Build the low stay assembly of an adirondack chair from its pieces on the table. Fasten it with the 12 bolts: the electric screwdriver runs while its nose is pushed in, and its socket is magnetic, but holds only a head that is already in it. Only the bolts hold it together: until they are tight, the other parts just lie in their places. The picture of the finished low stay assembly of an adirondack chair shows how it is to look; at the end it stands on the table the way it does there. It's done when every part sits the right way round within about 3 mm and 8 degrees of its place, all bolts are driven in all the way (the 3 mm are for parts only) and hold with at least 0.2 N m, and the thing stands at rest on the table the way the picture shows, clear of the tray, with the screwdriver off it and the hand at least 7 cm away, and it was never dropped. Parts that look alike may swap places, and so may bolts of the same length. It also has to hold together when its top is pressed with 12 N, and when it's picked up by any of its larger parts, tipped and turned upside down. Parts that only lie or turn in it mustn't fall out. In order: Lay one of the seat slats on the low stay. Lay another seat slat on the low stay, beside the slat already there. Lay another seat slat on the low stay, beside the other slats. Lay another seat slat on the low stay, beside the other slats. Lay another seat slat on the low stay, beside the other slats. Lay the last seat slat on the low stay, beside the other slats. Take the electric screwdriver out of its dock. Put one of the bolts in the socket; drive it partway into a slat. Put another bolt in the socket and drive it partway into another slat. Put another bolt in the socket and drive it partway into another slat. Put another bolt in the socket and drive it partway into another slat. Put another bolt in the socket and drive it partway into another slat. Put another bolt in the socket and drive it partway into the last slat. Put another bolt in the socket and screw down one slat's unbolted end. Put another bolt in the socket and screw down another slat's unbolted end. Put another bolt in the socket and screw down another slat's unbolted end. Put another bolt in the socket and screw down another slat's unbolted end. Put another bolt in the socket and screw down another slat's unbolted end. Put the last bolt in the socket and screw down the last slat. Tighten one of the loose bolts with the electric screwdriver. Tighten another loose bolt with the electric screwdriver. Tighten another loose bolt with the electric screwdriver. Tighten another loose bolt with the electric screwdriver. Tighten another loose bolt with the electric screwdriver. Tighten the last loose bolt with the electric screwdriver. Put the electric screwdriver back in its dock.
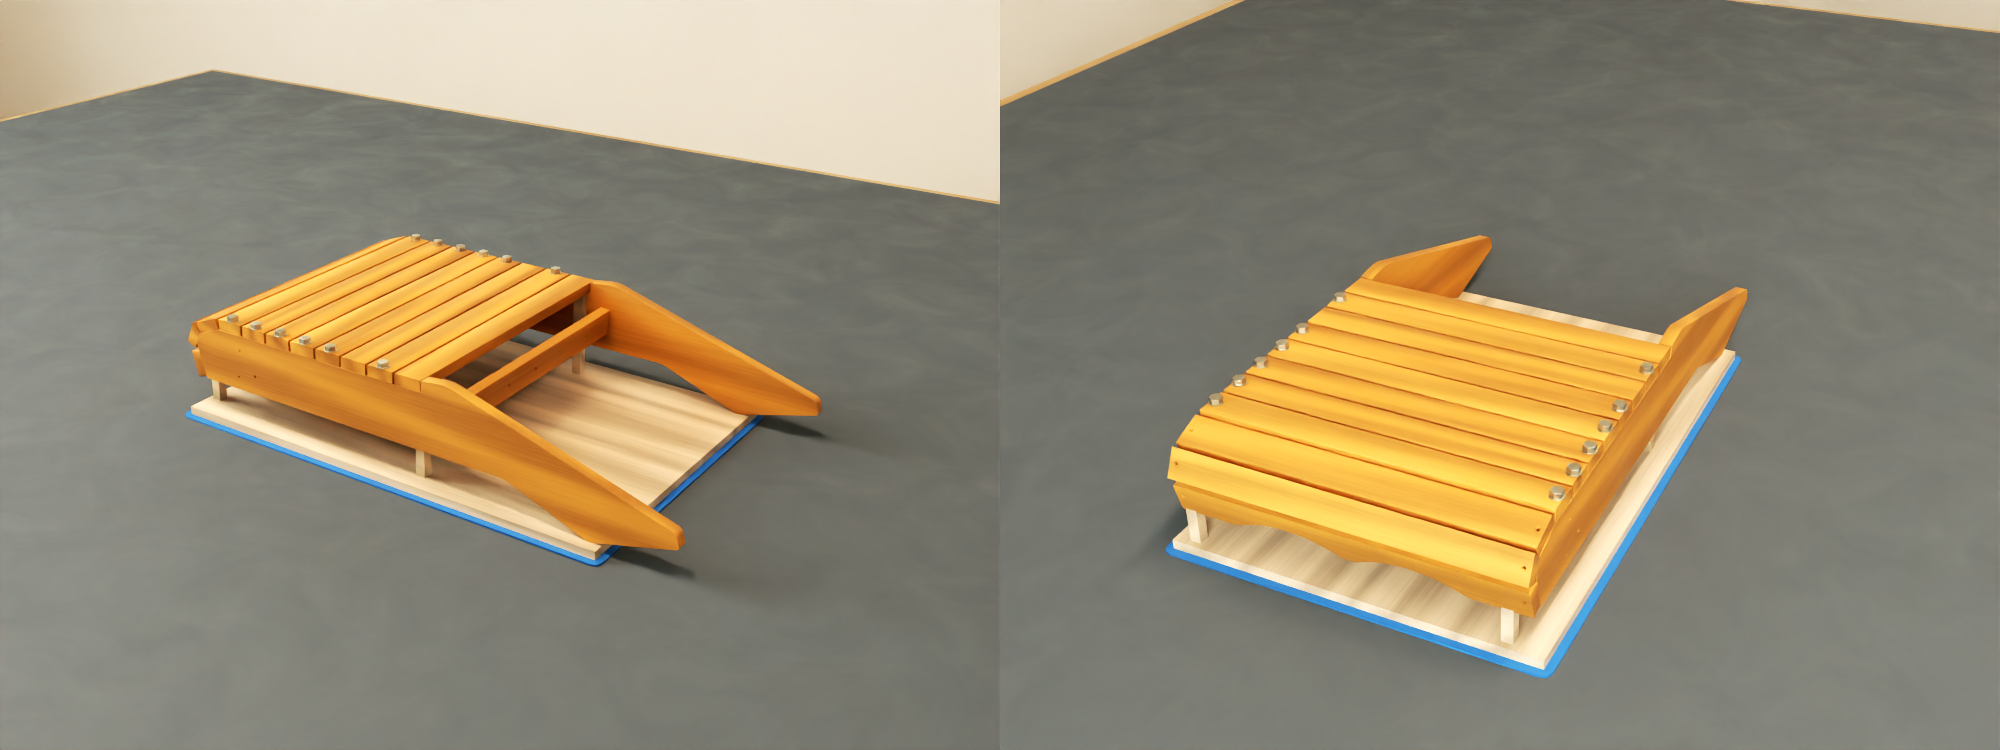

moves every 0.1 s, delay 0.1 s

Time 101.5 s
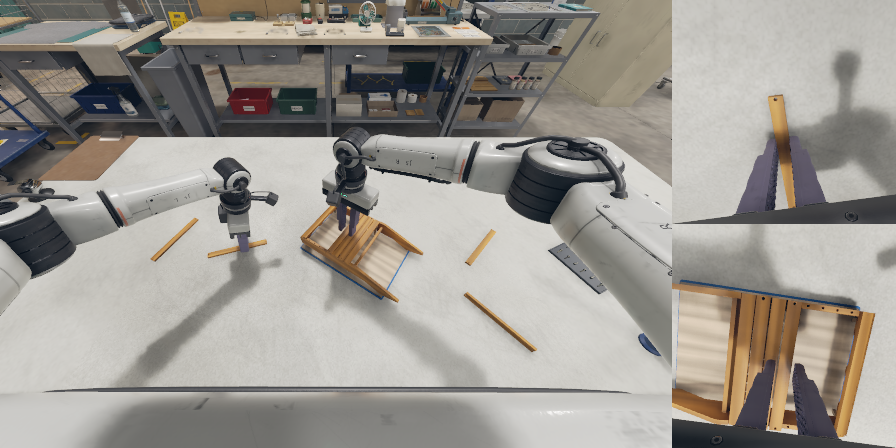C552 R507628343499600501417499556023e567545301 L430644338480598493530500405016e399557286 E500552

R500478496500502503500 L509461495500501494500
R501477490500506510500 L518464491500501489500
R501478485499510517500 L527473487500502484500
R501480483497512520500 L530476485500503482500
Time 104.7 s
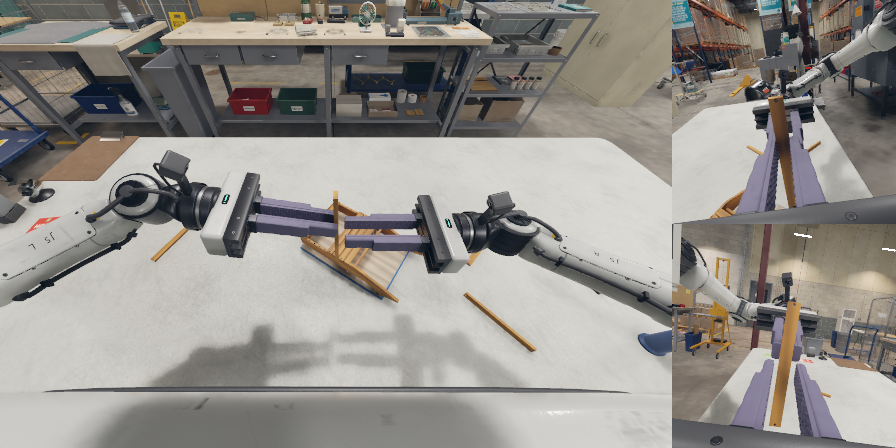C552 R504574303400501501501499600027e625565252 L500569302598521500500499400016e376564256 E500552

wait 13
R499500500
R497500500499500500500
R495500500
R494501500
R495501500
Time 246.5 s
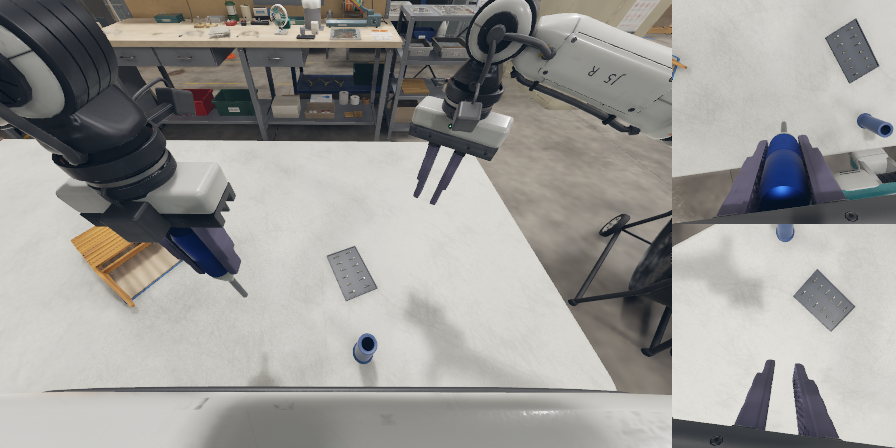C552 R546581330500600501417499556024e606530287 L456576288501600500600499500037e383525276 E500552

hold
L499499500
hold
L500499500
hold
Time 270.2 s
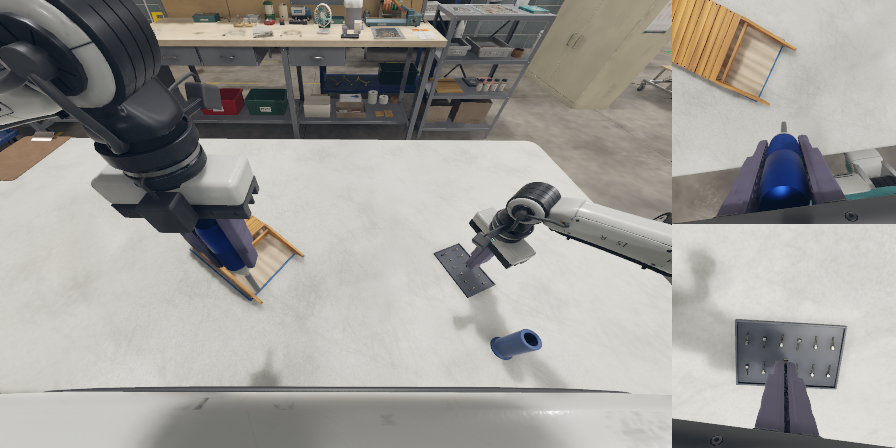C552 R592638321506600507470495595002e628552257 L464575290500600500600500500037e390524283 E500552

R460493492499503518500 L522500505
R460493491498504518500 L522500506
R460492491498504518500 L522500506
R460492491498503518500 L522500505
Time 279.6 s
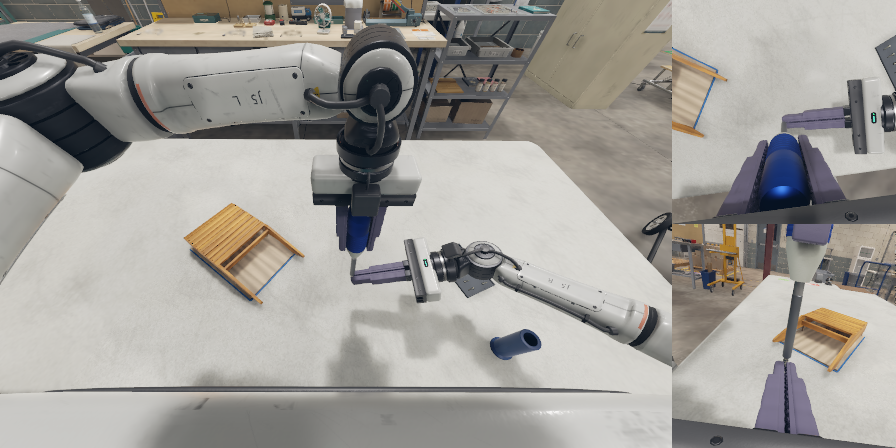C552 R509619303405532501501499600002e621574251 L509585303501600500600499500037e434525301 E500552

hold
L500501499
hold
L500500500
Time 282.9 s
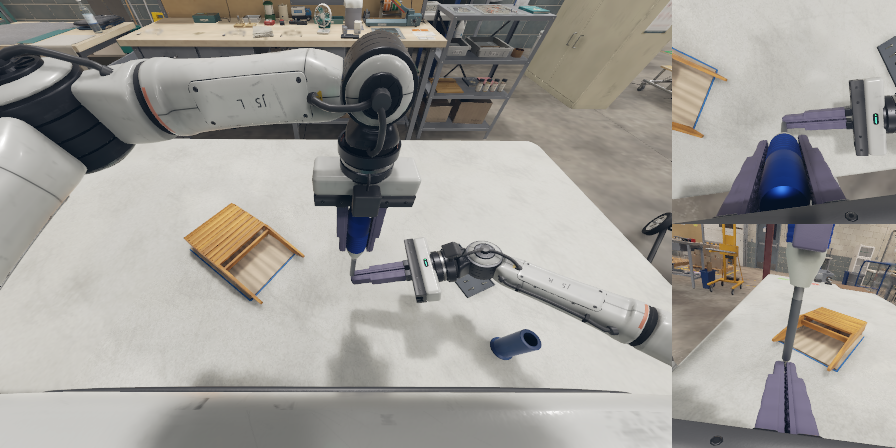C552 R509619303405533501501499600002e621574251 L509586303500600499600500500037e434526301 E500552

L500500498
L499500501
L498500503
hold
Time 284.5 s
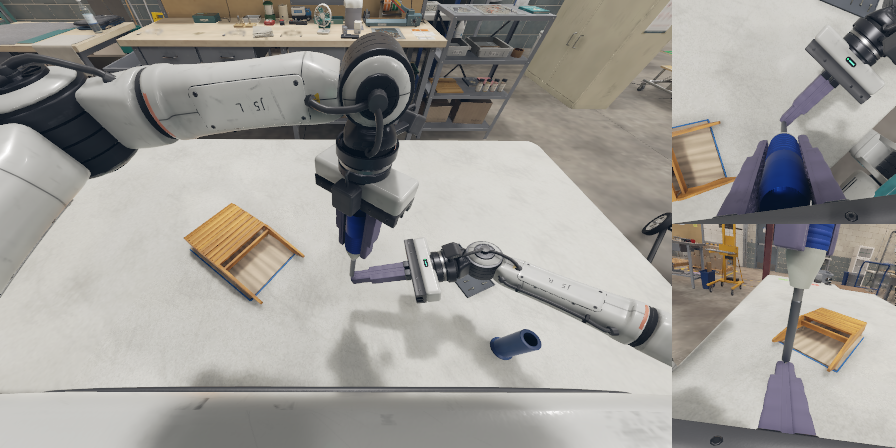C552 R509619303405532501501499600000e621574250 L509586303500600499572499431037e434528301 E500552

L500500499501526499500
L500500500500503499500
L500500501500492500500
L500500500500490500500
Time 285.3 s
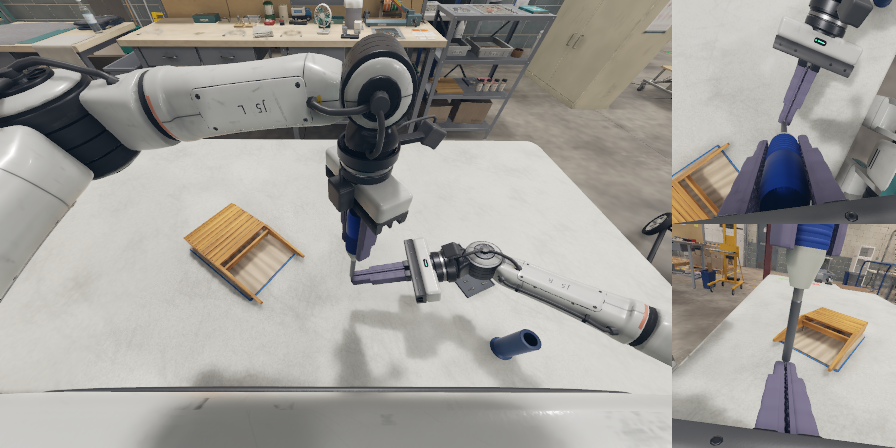C552 R509619302405533501501499600002e621574251 L509586302500600499550499413037e434528301 E500552

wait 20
R500499500500500501514
R500500500500500500508
L500500500
hold
hold
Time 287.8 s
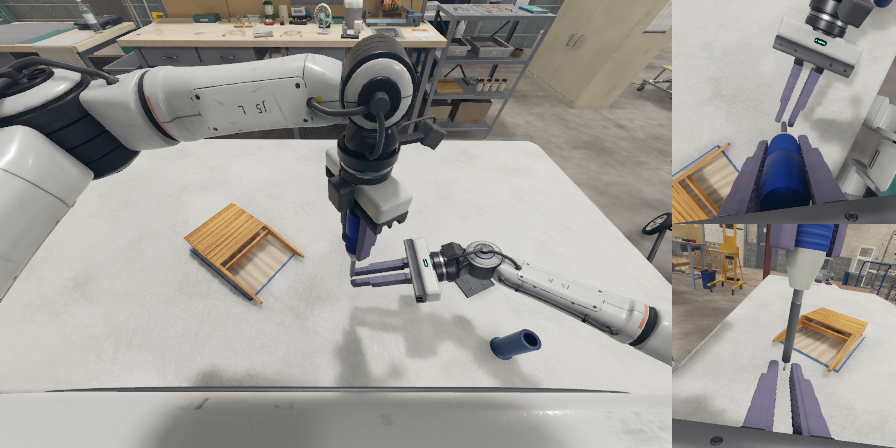C552 R509619303405533501501499600016e621574251 L509586302500600499550499413037e434528301 E500552

hold
hold
L500498500
L500497500
L500494500
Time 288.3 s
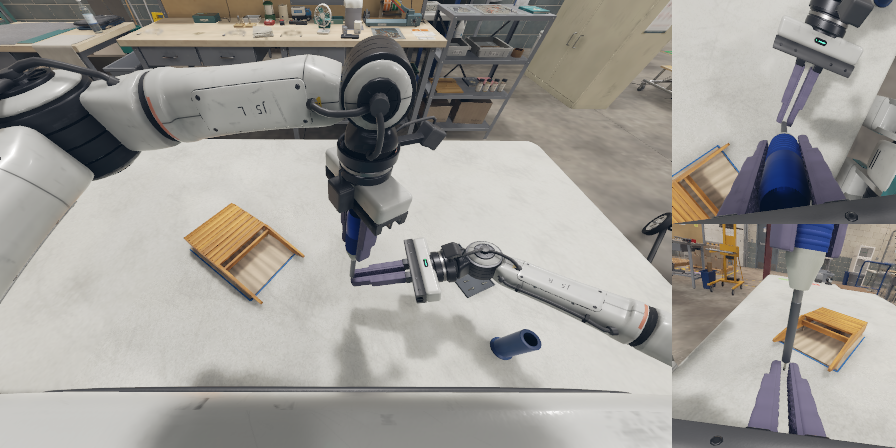C552 R509619303405533501501499600010e621574251 L509586302500600499550499413037e434528301 E500552

L500491500
L500489499
L500490499
L501492500
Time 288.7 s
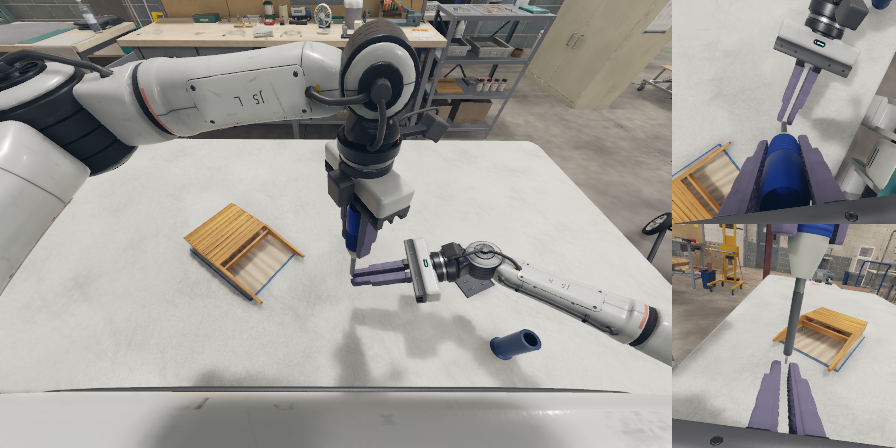C552 R509619302405533501501499600010e621574251 L509583302500600499550499413037e434527301 E500552

hold
hold
hold
hold
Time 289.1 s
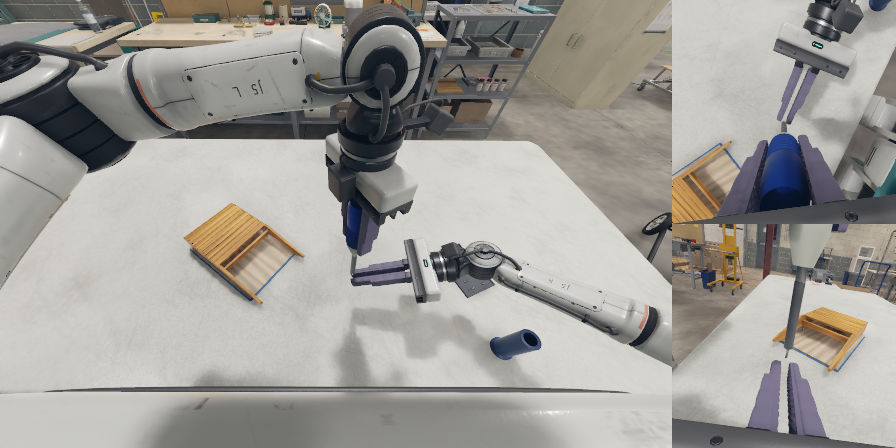C552 R509619302405533501501499600010e621574251 L509582302500600499550499413037e434526301 E500552

hold
hold
hold
hold
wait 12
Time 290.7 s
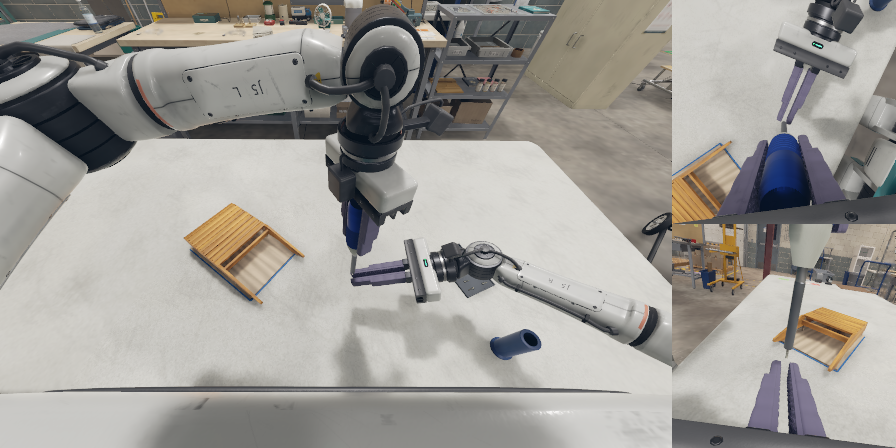C552 R509619302405533501501499600010e621574251 L509582302500600499550499413037e434526301 E500552

hold
hold
hold
hold
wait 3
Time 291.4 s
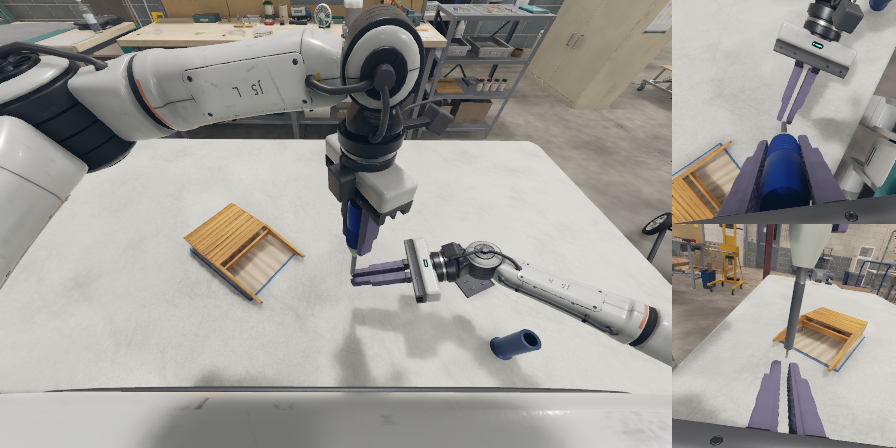C552 R509619302405533501501499600010e621574251 L509582302500600499550499413037e434526301 E500552

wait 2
R502499500 L499496500
R505498500 L499492500
R518496500501500498500 L487493502501496500500
R533495501501499495500 L471499504501491500500
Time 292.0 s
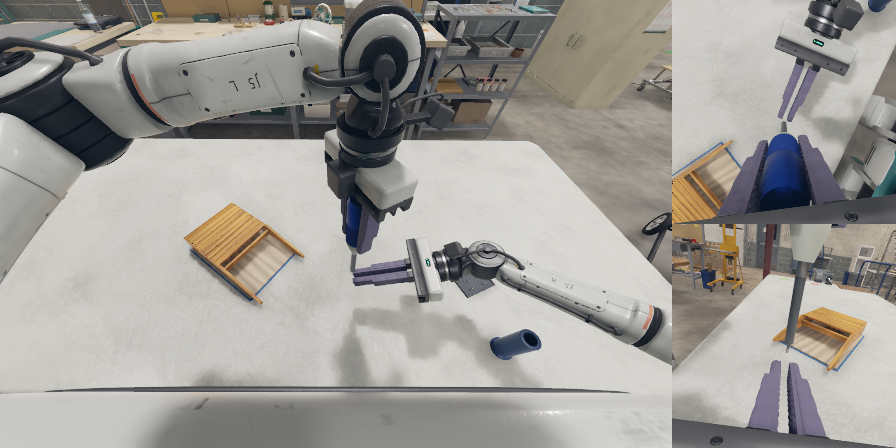C552 R511618302406533501501499600010e621573250 L508580302500600499550499414037e434525301 E500552

R539499502502499490500 L462503506500488500500
R536505504503498486500 L461504506499487500500
R534509505503498484500 L462505507499487500500
R534510505503498483500 L462505507500487501500
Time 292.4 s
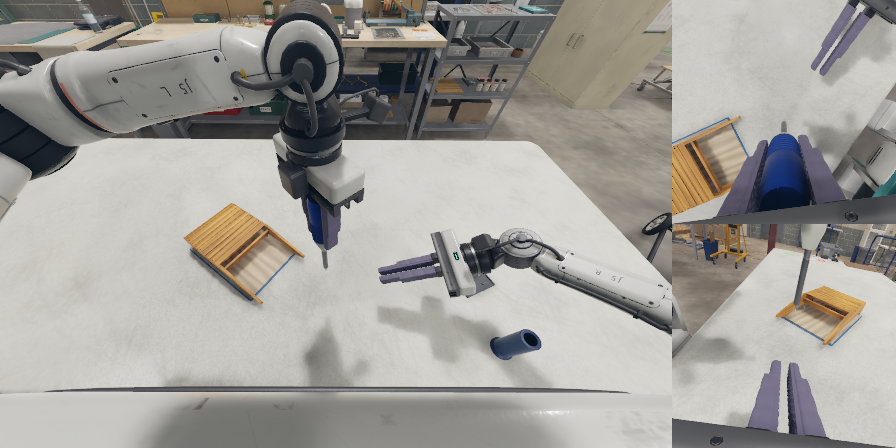C552 R527619304413548501498495600010e628564247 L492582305501600500566499424037e419526299 E500552

R534509505504498483500 L462505507500487501500
R534509504503497483500 L462505507500488500500
R535509505503497483500 L462504507500488500500
R535509505503497483500 L462503508500487501500
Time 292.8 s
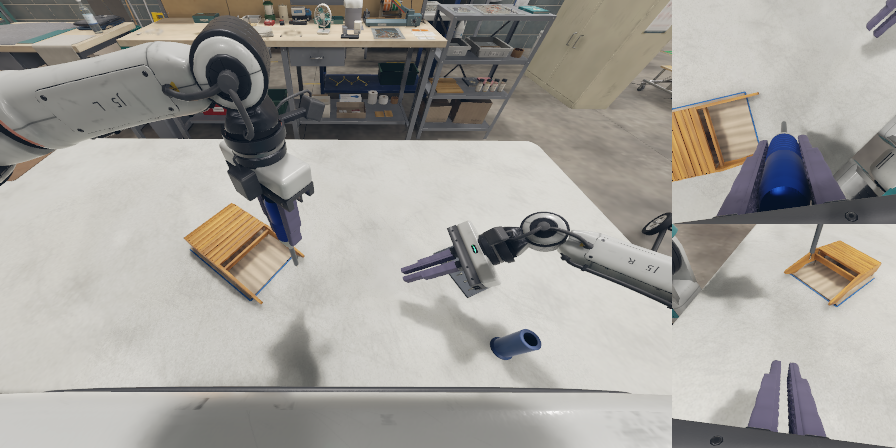C552 R543623306428569501493491599010e631556247 L475584308501600500579499439037e404529293 E500552

R534509505503497483500 L462504508500487501500
R534508505502497483500 L462505507500488501500
R535507505502497483500 L462505506500488500500
R536508505502497483500 L461504506500487500500e474500477
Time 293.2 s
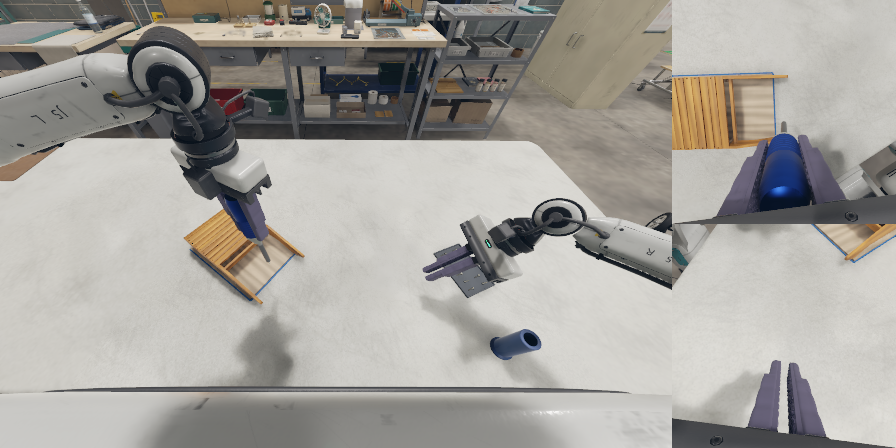C552 R558627308448585501486490598010e632552247 L458587312501600500589499455037e391531284 E500552

R536508505502497482500 L461503507500487500500
R535508505502496482500 L462504507500488501500
R535508505501496483500 L462505506500488501500
R536507505501496483500 L462504506500487500500
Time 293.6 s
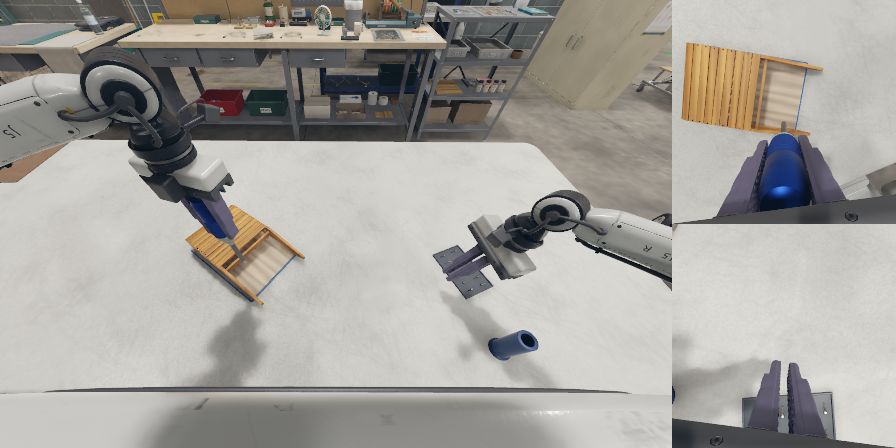C552 R573632311472596502478492597010e632551248 L441591315501600500596500473037e380534274 E500552

R536506505501496483500 L462504507500487500500
R535506505501496483500 L462504507500488501500
R530510505500497485500 L467504506501489501500
R523515503500498489500 L473504505501491500500
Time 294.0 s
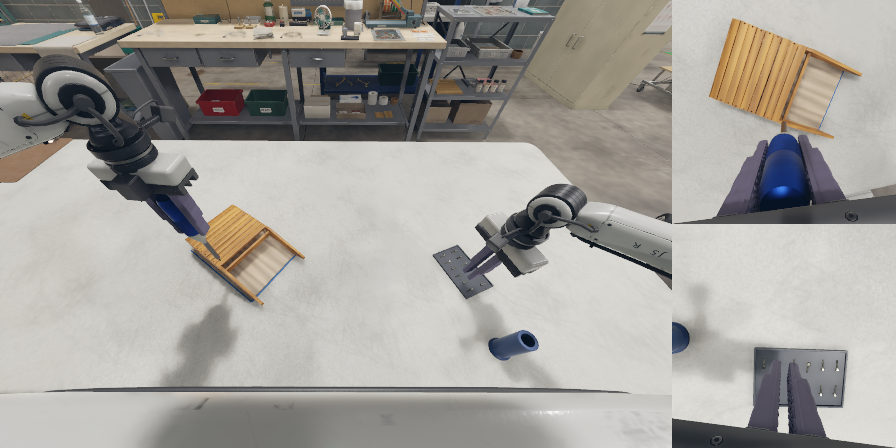C552 R590636313499600502470498595010e631552251 L423594318500600500600500495037e372535262 E500552

R514517502500499493500 L483505504500494500500
R505515500 L492507502
R501511500 L497507500500499501500
R499506499 L499504500
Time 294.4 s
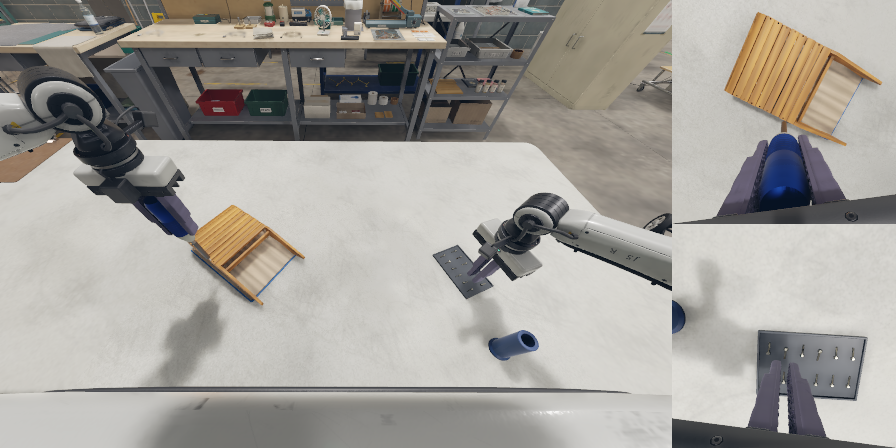C552 R594642314505600502469500595010e630554253 L418597319500600500600500500037e371536260 E500552

R499503499
R500501500
hold
hold
hold
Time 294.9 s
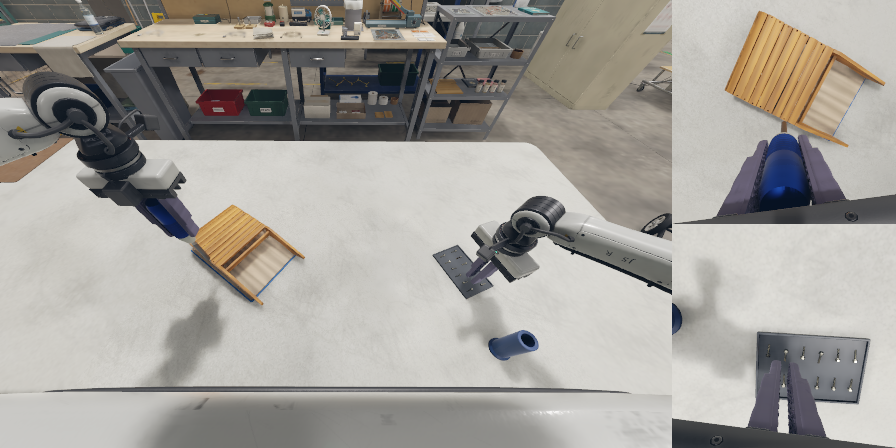C552 R594643314505600502469500595010e629555253 L417598319500600500600500500037e371536260 E500552

hold
hold
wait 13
L500500500
L501501502
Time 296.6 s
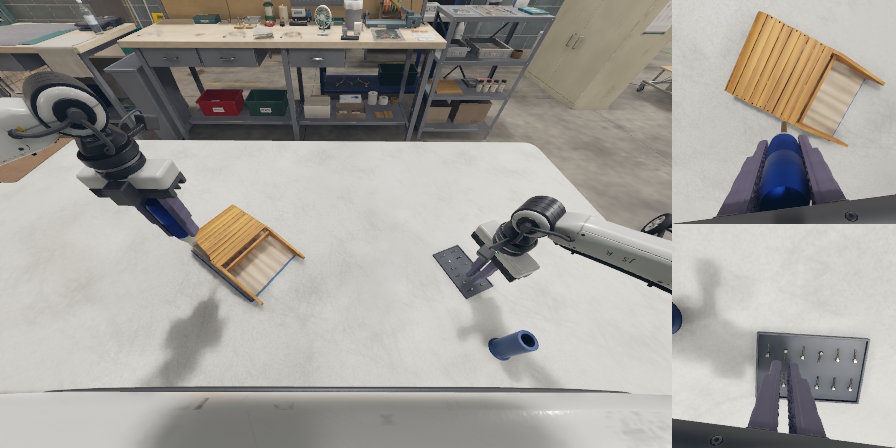C552 R594643314505600502469500595010e629555253 L417598320500600500600500500037e371536260 E500552

L501502503
L500502502
L500502501
L500502500
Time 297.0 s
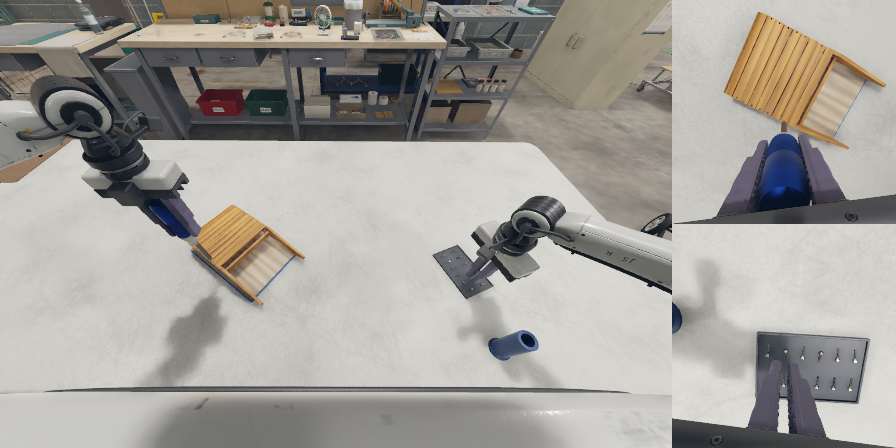C552 R594643314505600502469500595010e629555253 L418599320500600500600500500037e371536261 E500552

L500502500
L500501500
L500501500
L500501500
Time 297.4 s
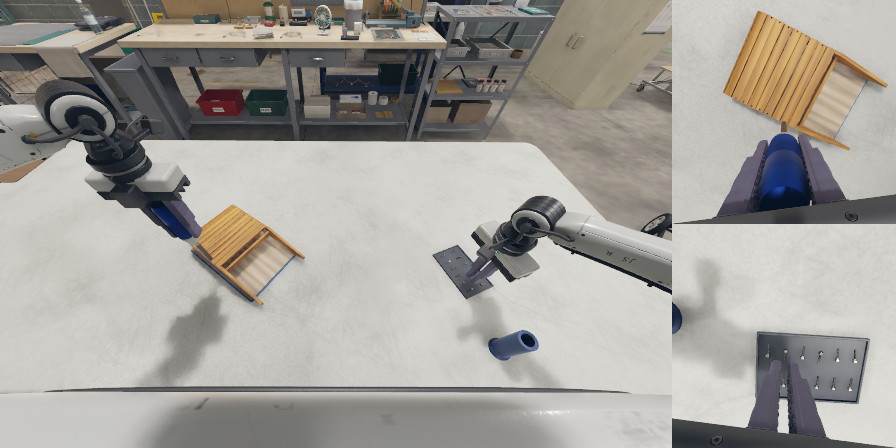C552 R594643314505600502469499595010e629555253 L418601321500600500600500500037e371537261 E500552

L501501500
hold
L500500500
hold
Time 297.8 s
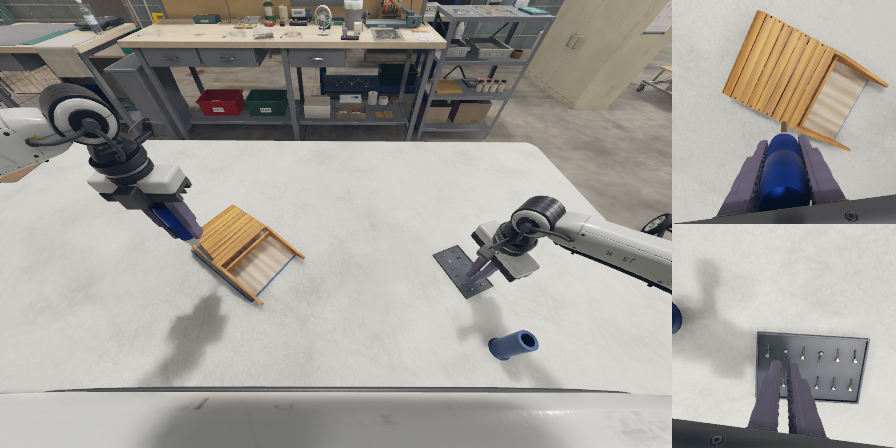C552 R594643314505600502469500595010e629555253 L418601321500600500600500500037e371537261 E500552

hold
hold
Le501515499
hold
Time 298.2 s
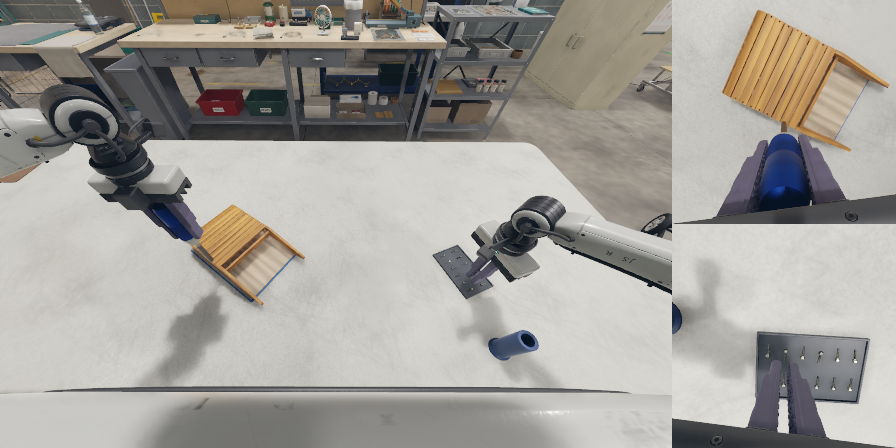C552 R594643314505600502469499595010e629555253 L417602321500600501600500500037e371537261 E500552

L500500499
hold
hold
hold
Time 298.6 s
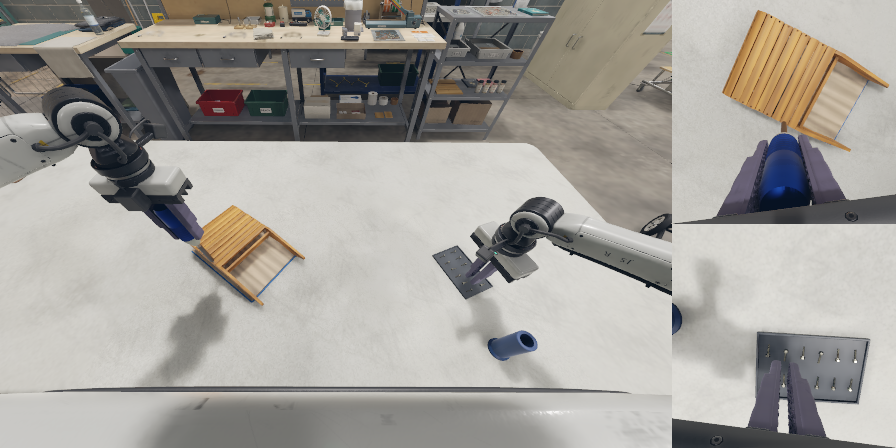C552 R594644314505600502469500595010e629555253 L418602321500600500600500500037e372542261 E500552

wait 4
L501499500
hold
L501499499
hold
L500500500
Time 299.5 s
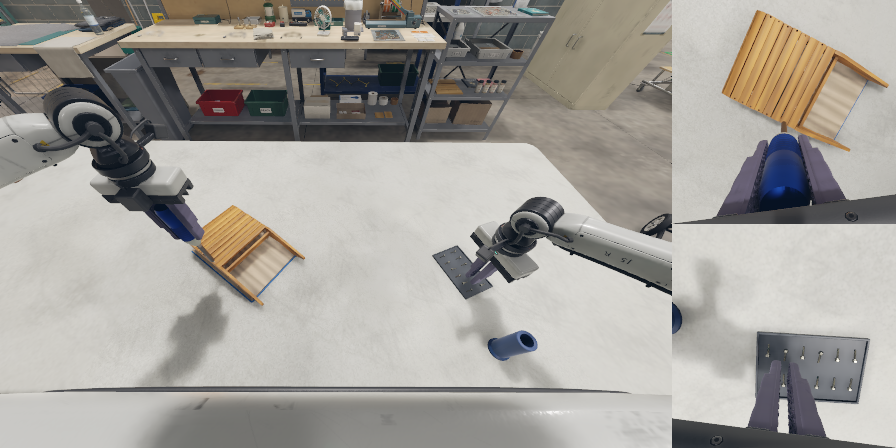C552 R594644314505600502469499595010e629555253 L418603320500600500600500500037e372542261 E500552

L500501500
L500501500
hold
hold
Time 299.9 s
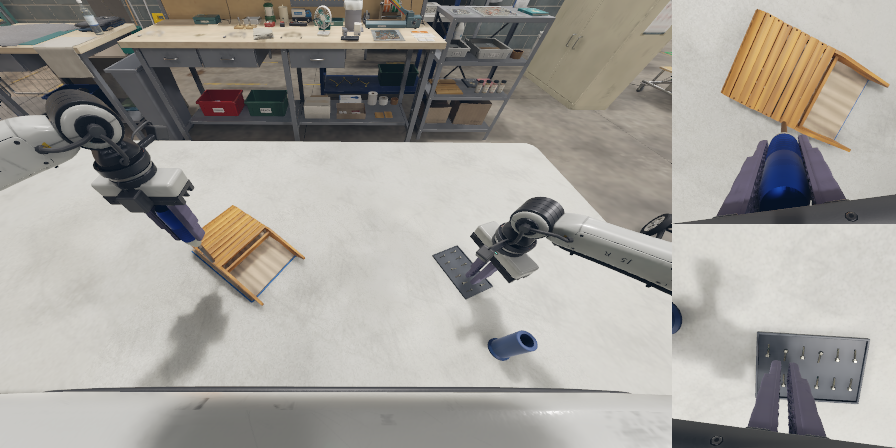C552 R594644314505600502469500595010e629555253 L418603320500600500600500500037e372542261 E500552

hold
hold
Le501509500
hold
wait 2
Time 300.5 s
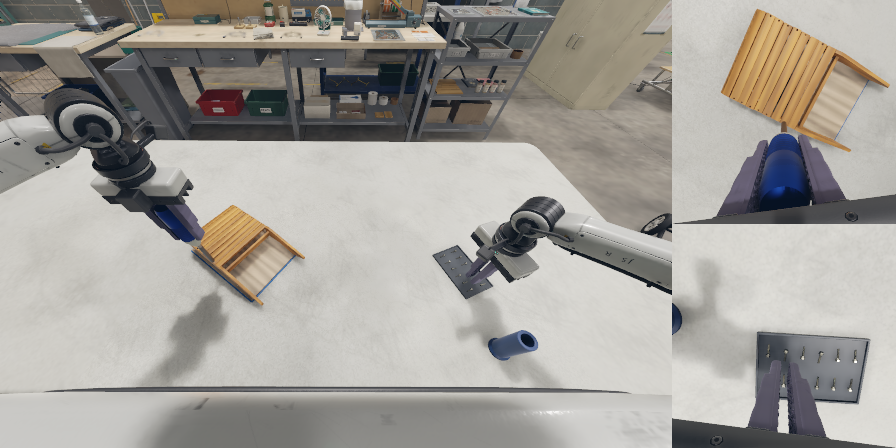C552 R594643314505600502469500595010e629555253 L418603320500600500600500500037e372544261 E500552

hold
hold
hold
hold
hold
hold
hold
hold
hold
hold
hold
hold
hold
hold
hold
hold
L500500500
hold
L500501500
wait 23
L499501501
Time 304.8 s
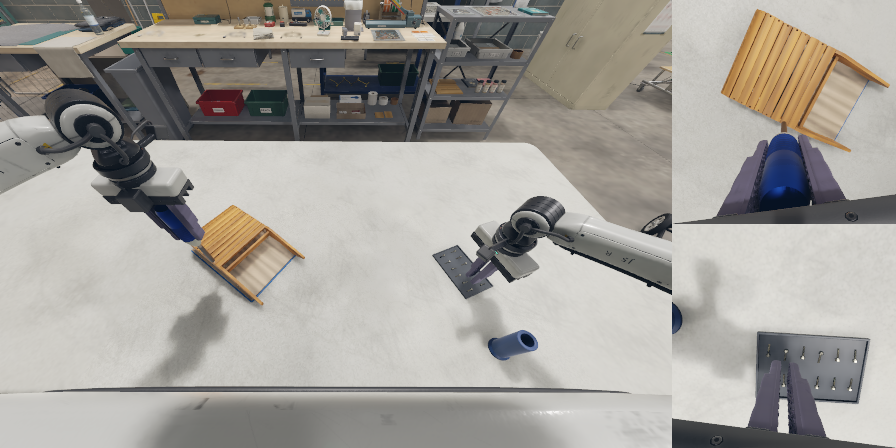C552 R594643314505600502469499595010e629555253 L418603321500600501600500500037e372544261 E500552

L497500502
L497500502
hold
L501499500
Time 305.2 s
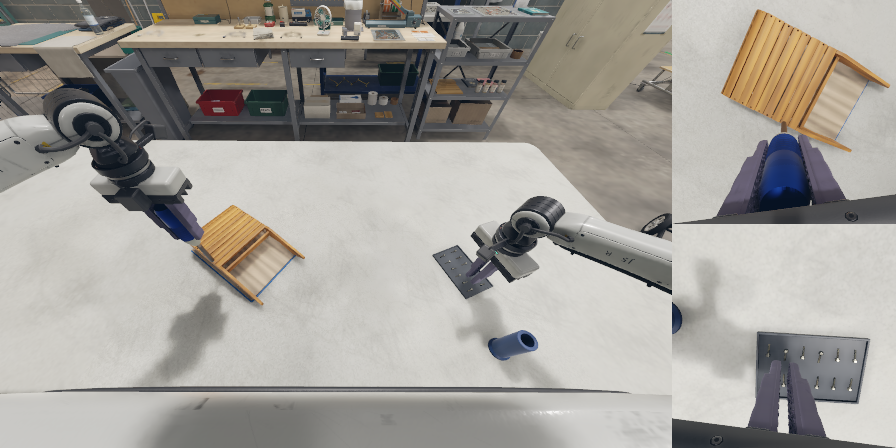C552 R594643314505600502469499595010e629555253 L417603321501600500600499500037e372544261 E500552

L504499499
L504499499
hold
L500500499
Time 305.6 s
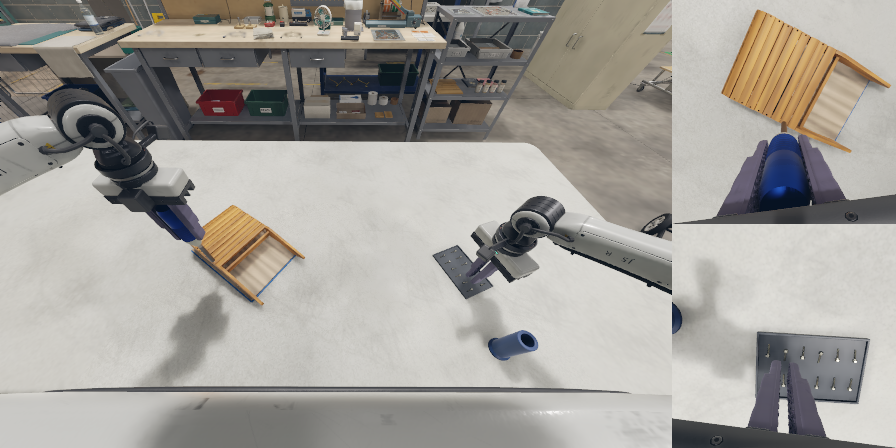C552 R594643314505600502469499595010e629555253 L418603321499600501600501500037e372544261 E500552

L497500499
L496500498
hold
L499500500
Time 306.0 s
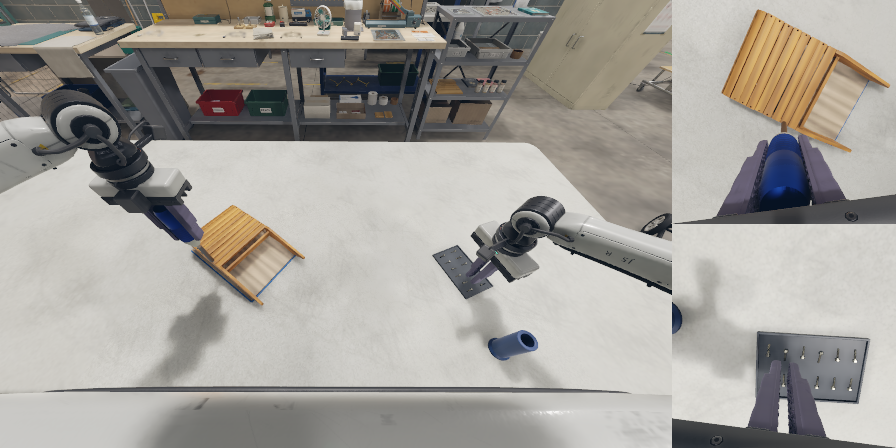C552 R594643314505600502469499595010e629555253 L417603320501600501600499500037e372544260 E500552

L501500501
hold
L501500500
hold
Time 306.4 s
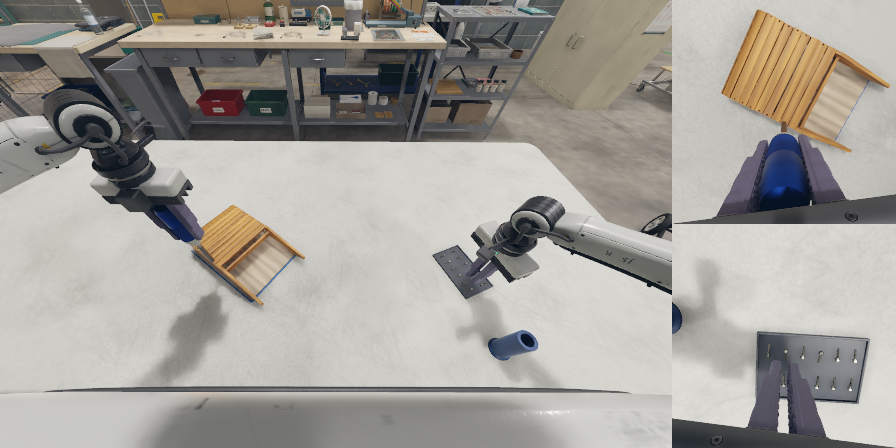C552 R594643314505600502469499595010e629555253 L417603321500600501600500500037e372544260 E500552

hold
L500500500
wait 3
Le503518500
hold
hold
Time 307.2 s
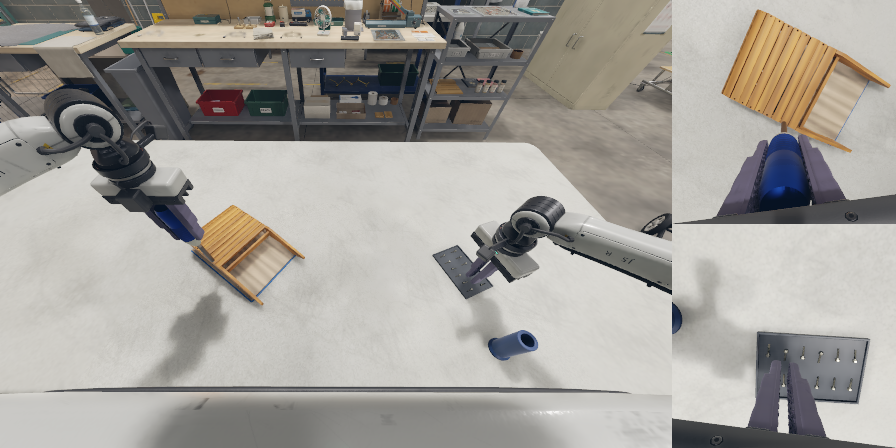C552 R594643314505600502469499595010e629555253 L418603321500600501600500500037e373547261 E500552

hold
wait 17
L500501500
L500502500
L500504500
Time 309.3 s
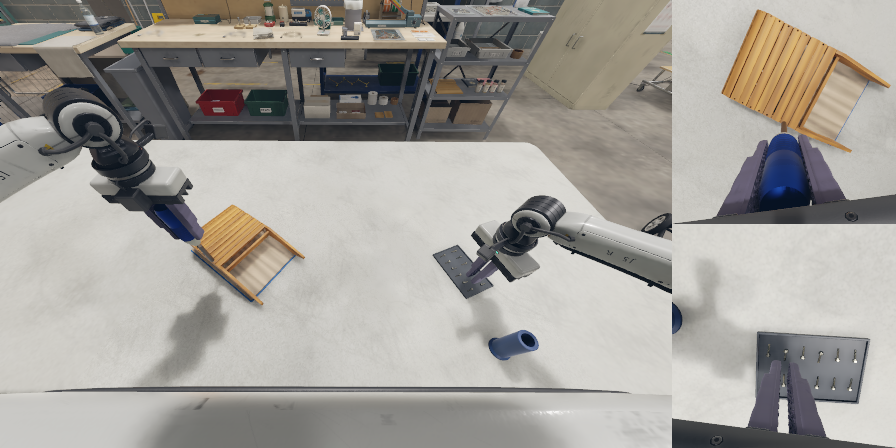C552 R594643314505600502469499595010e629555253 L418603321500600501600500500037e373548261 E500552

L500505500
hold
hold
hold
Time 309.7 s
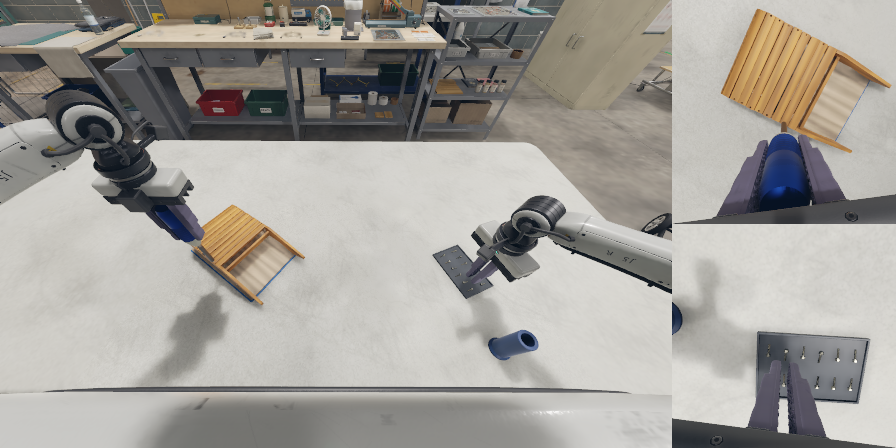C552 R594643314505600502469499595010e629555253 L418603321500600501600500500037e373548261 E500552

L500503500
hold
hold
hold
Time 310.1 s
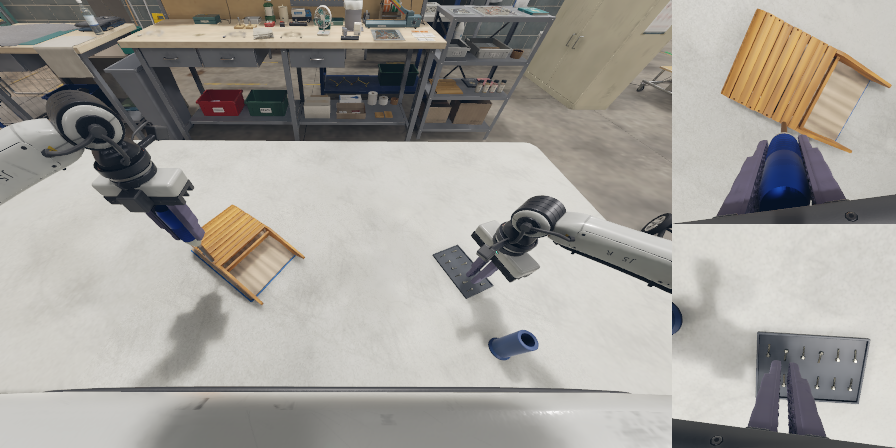C552 R594643314505600502469499595010e629555253 L418603321500600501600500500037e373548261 E500552

hold
Le501505499
hold
hold
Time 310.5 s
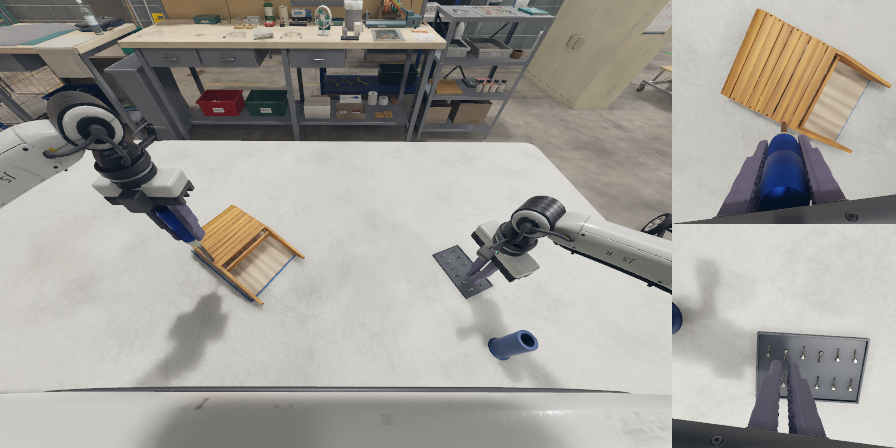C552 R594643314505600502469499595010e629555253 L418604321500600501600500500037e373550261 E500552

hold
hold
hold
hold
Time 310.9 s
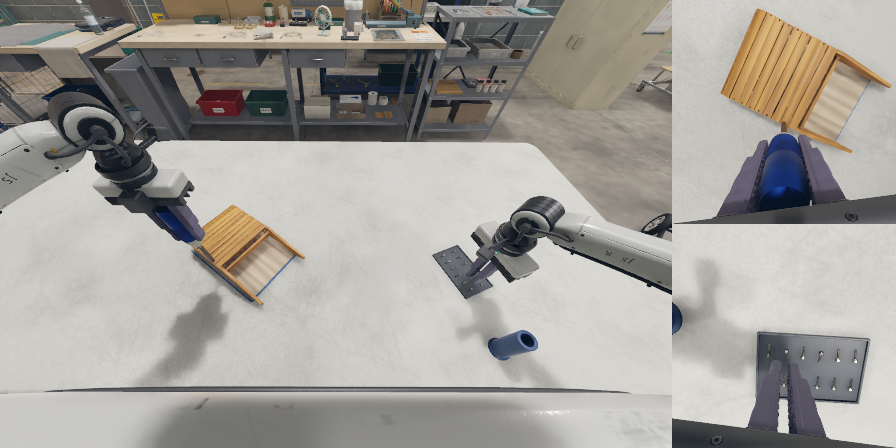C552 R594643314505600502469499595010e629555253 L418604321500600501600500500037e373550261 E500552

hold
hold
hold
hold
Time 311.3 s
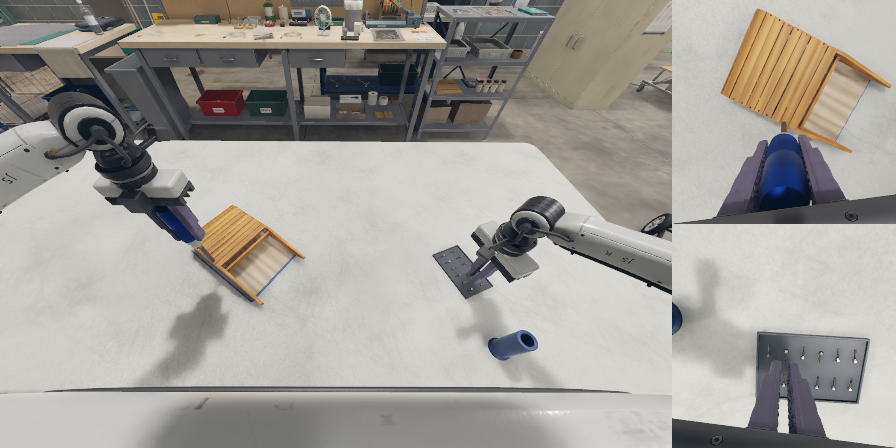C552 R594643314505600502469499595010e629555253 L418604321500600501600500500037e373550261 E500552

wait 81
R499501500500499500500
R498504499
R497506499500499500500
R498506500500499500500
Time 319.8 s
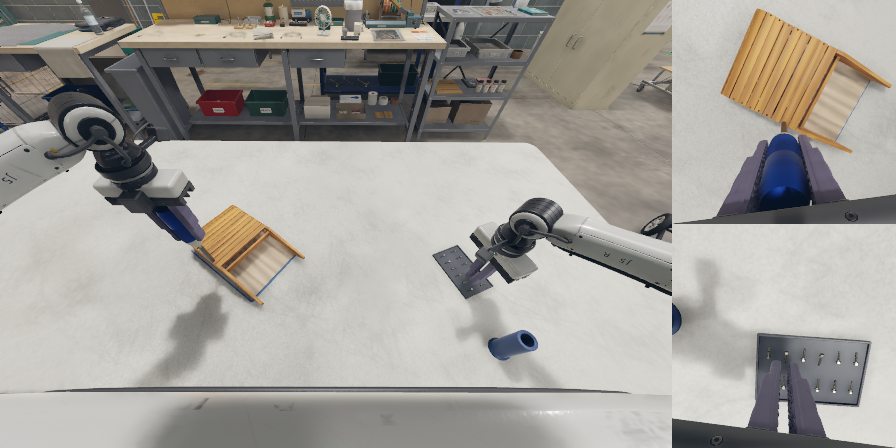C552 R593645314505600502468499595010e629555253 L418604321500600501600500500037e373550261 E500552

R499506500
R499507500
R499506500
R499505500500499500500
